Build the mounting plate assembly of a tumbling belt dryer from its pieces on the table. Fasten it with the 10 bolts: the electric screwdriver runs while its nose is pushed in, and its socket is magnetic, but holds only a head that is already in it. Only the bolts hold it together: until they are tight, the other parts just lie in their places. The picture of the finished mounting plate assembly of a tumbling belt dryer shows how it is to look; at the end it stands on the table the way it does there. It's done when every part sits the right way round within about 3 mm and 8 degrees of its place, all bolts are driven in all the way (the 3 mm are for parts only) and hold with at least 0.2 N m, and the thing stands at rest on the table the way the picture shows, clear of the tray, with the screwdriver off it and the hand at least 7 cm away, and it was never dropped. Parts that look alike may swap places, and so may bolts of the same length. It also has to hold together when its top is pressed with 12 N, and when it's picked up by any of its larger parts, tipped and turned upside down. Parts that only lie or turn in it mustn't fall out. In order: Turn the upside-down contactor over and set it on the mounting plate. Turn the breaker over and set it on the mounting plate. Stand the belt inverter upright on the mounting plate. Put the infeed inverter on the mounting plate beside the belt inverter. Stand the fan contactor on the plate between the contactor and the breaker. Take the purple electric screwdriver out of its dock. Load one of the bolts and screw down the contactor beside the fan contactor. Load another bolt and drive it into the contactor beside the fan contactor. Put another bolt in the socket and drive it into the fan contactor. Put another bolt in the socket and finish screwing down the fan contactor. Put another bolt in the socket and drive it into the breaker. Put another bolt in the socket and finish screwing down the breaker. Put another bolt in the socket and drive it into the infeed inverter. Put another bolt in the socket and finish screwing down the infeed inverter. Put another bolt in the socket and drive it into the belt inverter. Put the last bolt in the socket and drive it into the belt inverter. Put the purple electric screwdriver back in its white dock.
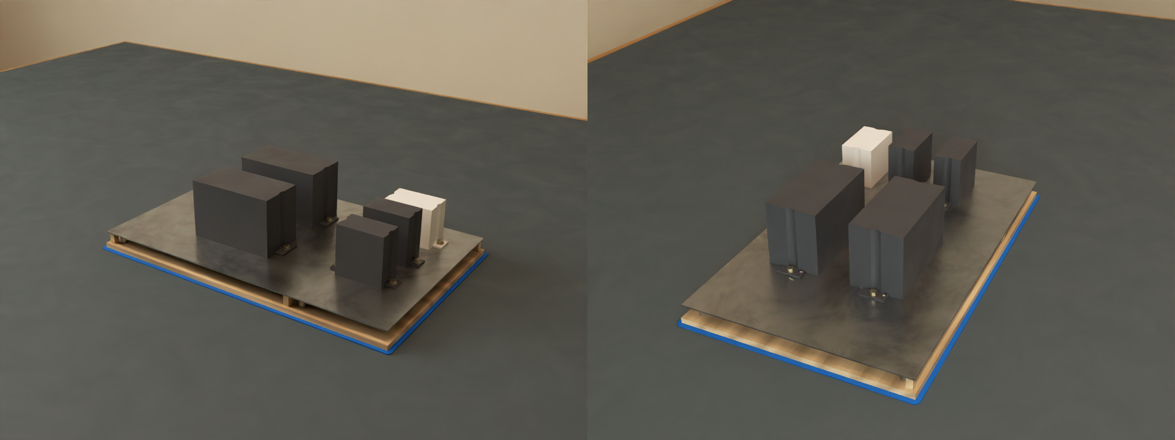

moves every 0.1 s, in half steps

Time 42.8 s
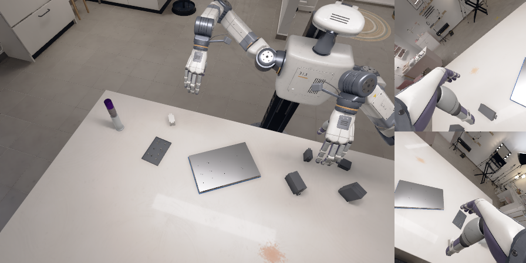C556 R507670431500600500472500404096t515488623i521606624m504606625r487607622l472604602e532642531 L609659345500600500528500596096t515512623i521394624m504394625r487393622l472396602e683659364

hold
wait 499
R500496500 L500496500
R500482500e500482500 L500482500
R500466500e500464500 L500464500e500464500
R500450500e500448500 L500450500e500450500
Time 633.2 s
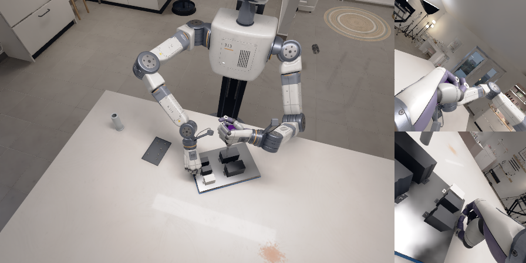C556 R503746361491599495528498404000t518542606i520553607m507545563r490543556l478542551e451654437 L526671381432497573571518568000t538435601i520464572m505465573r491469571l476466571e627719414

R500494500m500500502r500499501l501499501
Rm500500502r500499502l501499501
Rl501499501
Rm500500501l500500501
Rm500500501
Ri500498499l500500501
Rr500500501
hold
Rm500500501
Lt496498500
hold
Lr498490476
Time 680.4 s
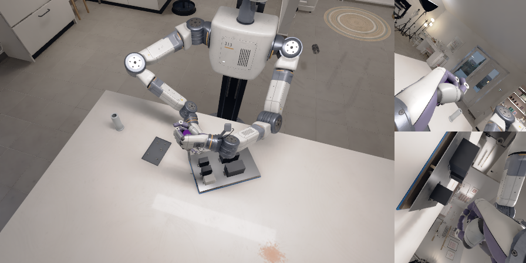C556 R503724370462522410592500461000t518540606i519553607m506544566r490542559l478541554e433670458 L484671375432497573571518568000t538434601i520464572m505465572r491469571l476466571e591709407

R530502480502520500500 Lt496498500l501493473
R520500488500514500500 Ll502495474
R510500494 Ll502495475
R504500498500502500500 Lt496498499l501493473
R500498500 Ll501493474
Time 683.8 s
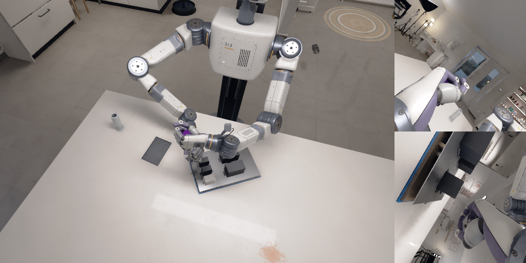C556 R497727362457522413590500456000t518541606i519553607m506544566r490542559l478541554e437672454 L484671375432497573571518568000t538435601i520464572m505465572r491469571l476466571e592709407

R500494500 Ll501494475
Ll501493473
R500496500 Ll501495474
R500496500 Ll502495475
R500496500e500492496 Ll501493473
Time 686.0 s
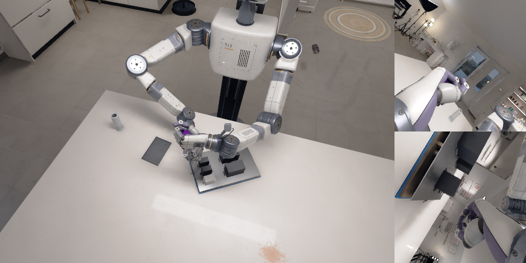C556 R496725362460522411591500459000t518541606i519553607m506545564r490543557l479542552e435671455 L484671375432497573571518568000t538435601i520464572m505465572r491469571l477466571e592710407

R502500492500500500500 Ll501493473
R506500496500504500500r500500499 Ll501495474
R508498502500506500500 Ll502495475
R506500506500506500500 Ll501493473
R500500506500506500500t500505497 Ll501493474
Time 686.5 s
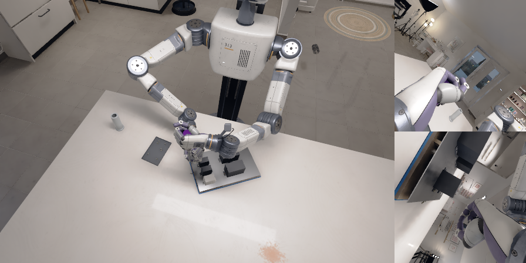C556 R497725361457521412590500456000t518541606i519553607m506545563r490543556l478542551e436671454 L484671375432497573571518568000t538435601i520464572m505465572r491469571l476466571e592710407

R496500504500506500500 Ll502495474
R496500502 Ll501494475
R498500498500504500500 Ll501493473
R500500496 Ll502495474
R502498498500500500500 Ll502495475
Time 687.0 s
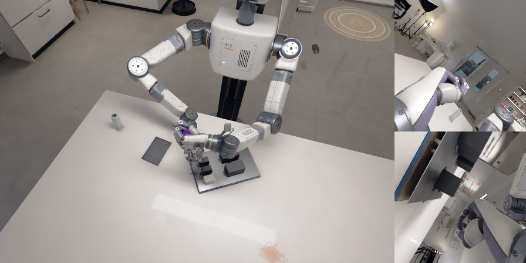C556 R497725361454522414588500453000t518541606i519553607m506545563r490543556l478542551e437672453 L484671375432497573571518568000t538435601i520464572m505465572r491469571l476466571e591710407

R502498500500496500500 Ll501493473
R500498502500494500500 Ll501493474
R500500504 Lt496498500l502495474
R498498502500498500500 Ll501494475
Ll501493473
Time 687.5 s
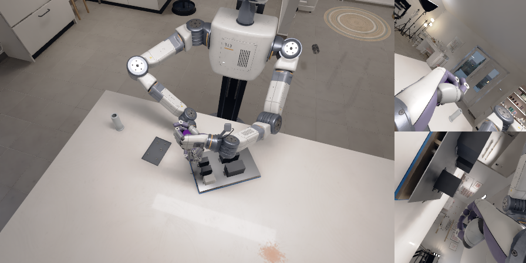C556 R497725362457522413590500456000t518541606i519553607m506545563r490543556l478542551e436672454 L484671375432497573571518568000t538435601i520464572m505465572r491469571l477466571e591710407

Ll501495474
R500500500 Ll502495475
R500502500 Ll501493473
Ll501493474
Ll502495474
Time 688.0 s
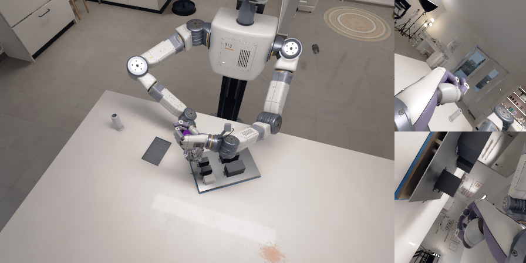C556 R497725361457522412590500456000t518541606i519553607m506545563r490543556l478542551e436672454 L484671375432497573571518568000t538435601i520464572m505465572r491469571l476466571e591710407

Ll501494475
Ll501493473
Ll502495474
Ll502495475
Ll501493473
Ll501493474
R500502500 Ll502495474
Ll501494475
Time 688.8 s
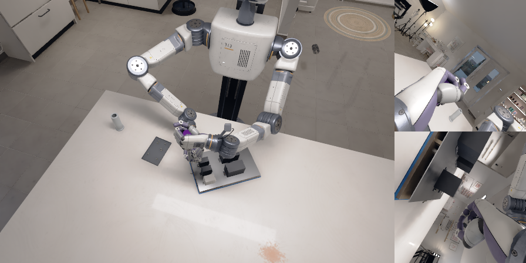C556 R497726361457522412590500456000t518541606i519553607m506545563r490543556l478542551e436672454 L484671375432497573571518568000t538435601i520464572m505465572r491469571l477466571e592710407

R502504500 Ll501493473
Ll501495474
Ll502495475
Ll501493473
Ll501493474
Ll502495474
Ll501494475
Ll501493473
Ll502495474
Ll502495475
Ll501493473
R500498502 Ll501493474
R500494502 Ll502495474
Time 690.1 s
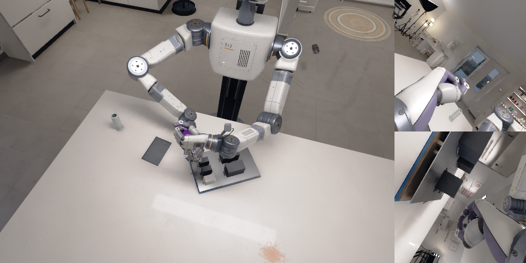C556 R497726361457522412590500456000t518541606i519553607m506545563r490543556l478542551e436672454 L484671375432497573571518568000t538435601i520464572m505465572r491469571l477466571e592710407

R500494504500504500500e504492494 Lt496497499l501494475
R502498506500512500500 Ll501493473
R506500504500516500500 Ll502495474
R506500500500514500500 Ll502495475
R504498494 Ll501493473
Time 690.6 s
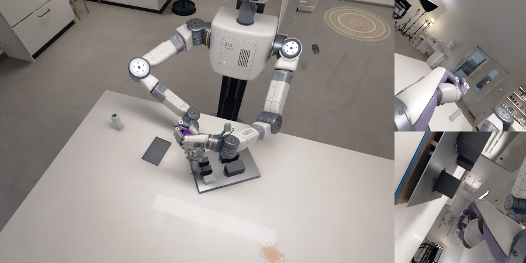C556 R497725362449522417585500448000t518541606i519553607m506545563r490543556l478542551e439672451 L484671375432497573571518568000t538435601i520464572m505465572r491469571l477466571e592709407

R498500492500500500500 Li500494480
R494498496500494500500 Ll501495474
R492498500500488500500 Ll502495475
R492500504500484500500 Ll501493473
R494500506500482500500
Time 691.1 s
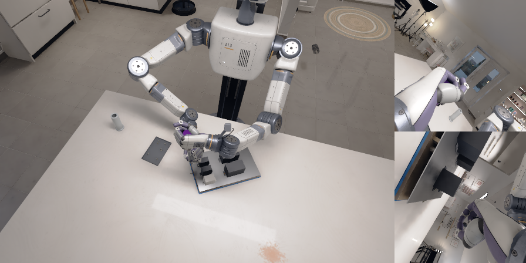C556 R496725361455522414589500454000t518541606i519553607m506545563r490543556l478542551e437672453 L484671375432497573571518568000t538435601i519464572m505465572r491469571l476466571e592709407

R498500506500482500500 Ll502495474
R502500506500482500500e488492514 Ll502495475
R504500502498486500500 Ll501494475
R506500500 Ll501493473
R504498496500500500500 Ll502495474
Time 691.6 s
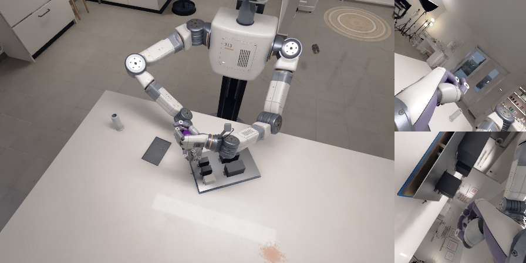C556 R497725362466521408594499465000t518541606i519553607m506545563r490543556l478542551e434671457 L484671375432497573571518568000t538435601i519464572m505465572r491469571l476466571e592710407

R504498494502506500500 Lt495498499l502495475
R500498494500512500500t499505497 Li501494480l501494475
R498500496500516500500 Ll501493473
R498500500500518500500 Ll502495474
R500500504500520500500t500505497 Ll502495475
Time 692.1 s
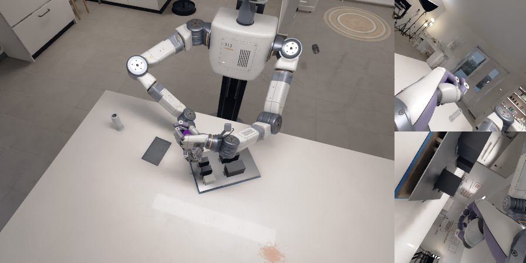C556 R496725361457522413590500456000t518541606i519553607m506545563r490543556l478542551e436671454 L484671375432497573571518568000t538434601i520464572m505465572r491469571l476466571e592710407

R500500504500518500500 Ll501494475
R502500504502512500500 Lt496498500l501493473
R504498504500506500500 Ll502495474
R506498502500500500500 Ll502495475
R502498500500492500500 Ll501494475
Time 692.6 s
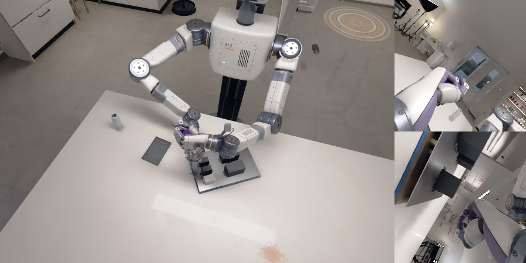C556 R497725362449522417585500448000t518541606i519553607m506545563r490543556l478542551e438673451 L484671375432497573571518568000t538435601i520464572m505465572r491469571l477466571e592710407

R500498498500482500500e488486512 Ll501493473
R496498500498484502500 Ll501493474
Ll502495474
R498502500500498500500 Ll502495475
Ll501493473
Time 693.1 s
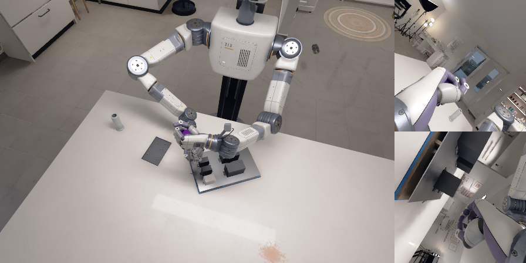C556 R497725362457521412590500456000t518541606i519553607m506545563r490543556l478542551e437671453 L484671375432497573571518568000t538435601i520464572m505465572r491469571l477466571e592709407

hold
Ll502495474
hold
Ll501494475
Ll501493473
Ll501493474
Lt497498499l502495474
R502500502 Ll502495475
R502502502 Ll501494475
Ll501493473
R500502500 Ll501493474
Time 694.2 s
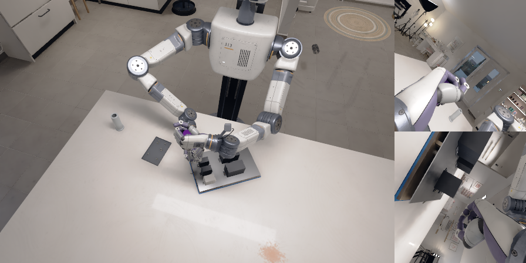C556 R497726362457522412590500456000t518541606i519553607m506545563r490543556l478542551e437671453 L484671375432497573571518568000t539435601i520464572m505465572r491469571l476466571e592709407

Lt496498500l502495474
Ll502495475
Ll501494475
Ll500493473
hold
Ll501493474
Ll502495474
hold
R500500500t500504498i501495497 Ll502494475
Rt500503498i501496497
R500502502i501496498
R502504504t500502499i501497498m500500501 Ll501493473
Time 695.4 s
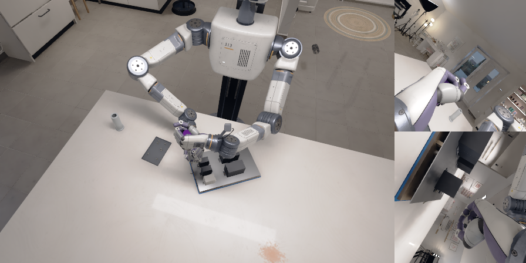C556 R497726362457522412590500456000t518541606i519553607m506545563r490543556l478542551e437671453 L484671375432497573571518568000t538435601i520464572m505465572r491469571l477466571e592709407

R504504506r500500501l501499501
R506502512m500500502 Ll501493474
R508500518r500500502l501499502 Ll501495474
R510502522m500500502
R510502522r500499501 Ll502495475
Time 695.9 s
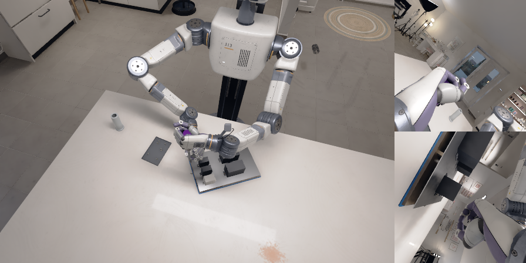C556 R498727365457522412590500456000t518541606i520553607m506545565r490542558l479541553e436673454 L484671375432497573571518568000t538435601i520464572m505465572r491469571l476467571e592709407

R508500516i500498498
R506500510r500500501
Rm500499501l500500501
Rt500501499 Lt495498499l501493475
hold
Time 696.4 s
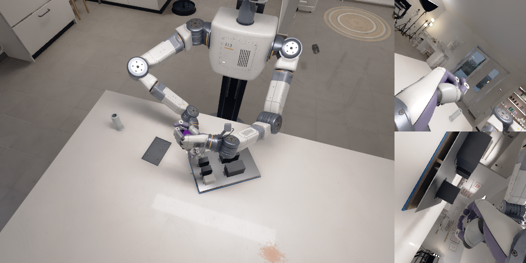C556 R500727367457522412590500456000t518541606i519553607m506544567r490542559l478541554e436673455 L484671375432497573571518568000t538435601i520464572m505465572r491469571l477466571e592709407

Ll501493473
Ll501493474
hold
Ll501495474
Lt496498500
hold
Ll502494475
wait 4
Ll501493473
R500498502i500498499
R498498504500496500500 Ll501493474
R494496508500492500500
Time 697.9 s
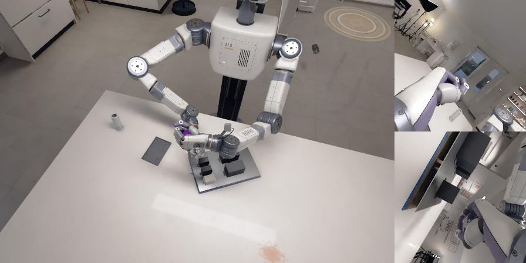C556 R499727368458522412590500457000t517540606i519553607m506544567r490542559l478541554e436673455 L484671375432497573571518568000t538435601i520464572m505465572r491469571l477466571e592709407

R488496514500488500500e480484522
R484492522500482502500
R478490528500476502500
R474490532500472502500
R470488536498468500500
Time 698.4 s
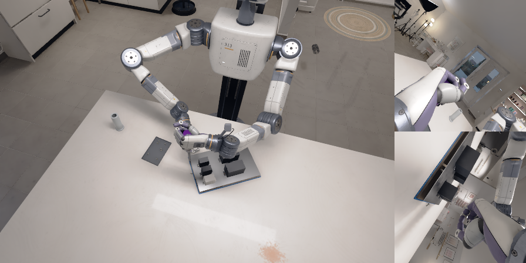C556 R495725374476521405597501475000t517540606i519553607m506544567r490542559l478541554e428669466 L484671375432497573571518568000t538435601i520464572m505465572r491469571l477466571e592710407

R470488536498466500500e465494578 Lt497498499
R470492534500468502500
R472492530500470504500e479486554
R474494526500476502500
R478494520500480502500
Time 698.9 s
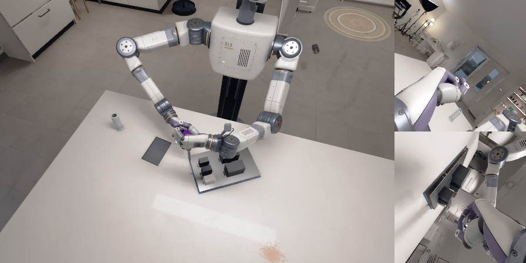C556 R489722381500520402600502500000t517540606i519553607m506544567r490542559l478541554e422666481 L484671375432497573571518568000t539435601i520464572m505465572r491469571l477466571e592709407

R488498514502484500500 Lt496498500
R494498508500488500500
R498500504500494500500e498494500
Le502500496
R500500502e500502504
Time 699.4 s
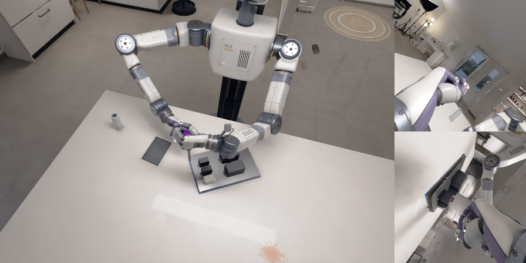C556 R488722383506521402600503507000t517540606i519553607m506544567r490542559l478541554e421662482 L484671375432497573571518568000t538435601i520464572m505465572r491469571l477466571e592710407

hold
hold
hold
Ll500493474
hold
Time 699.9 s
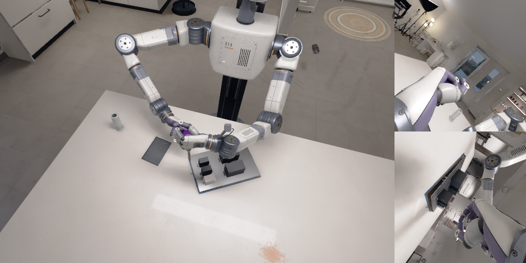C556 R488722383506521402600503507000t517540606i519553607m506544567r490542559l478541554e421662482 L484671375432497573571518568000t538435601i520464572m505465572r491469571l476467571e592709407

hold
hold
Ll501493474
hold
Rt501502500
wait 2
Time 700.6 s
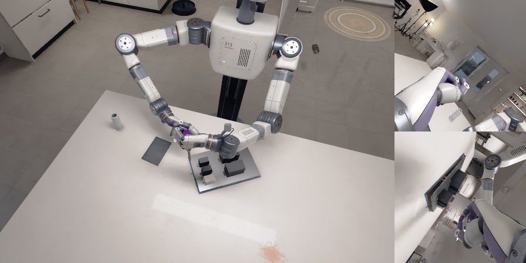C556 R488722383506520402600503507000t518541606i519553607m506544567r490542559l478541554e421662482 L484671375432497573571518568000t538435601i520464572m505465572r491469570l476467571e592709407

hold
hold
hold
Lt495497499
hold
hold
hold
hold
hold
hold
hold
Ll502493474
hold
hold
Lt496498499l501493474
hold
hold
hold
hold
hold
hold
Rt500502499
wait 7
Ll500493474
hold
Lt497498500
hold
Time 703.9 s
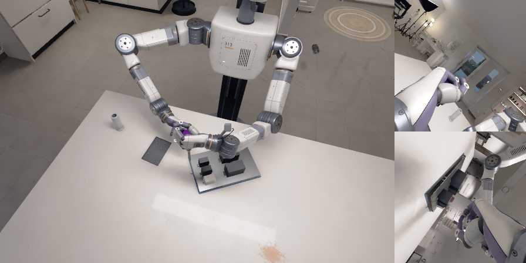C556 R488722383506521402600503507000t518541606i519553607m506544567r490542559l478541554e421662482 L484671375432497573571518568000t538435601i520464572m505465572r491469570l476467571e592709407

Ll501493474
hold
hold
hold
Lt496498499
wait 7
Lt496498500
hold
R500500498500496500500
R502500494500492500500
R502500488500486500500
R504500482500480498500e510480464 Ll502493474
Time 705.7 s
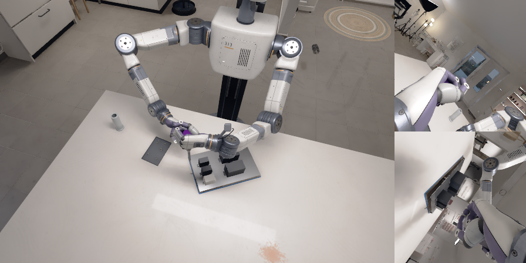C556 R488722381513520403599502514000t518541606i519553607m506544567r490542559l478541554e422660479 L484671375432497573571518568000t538435601i520464572m505465572r491469570l476467571e592709407

R506500478500476498500
R508502476500472498500
R508502472500470500500 Ll501493474
R508502472500470500500
R506502474498470498500
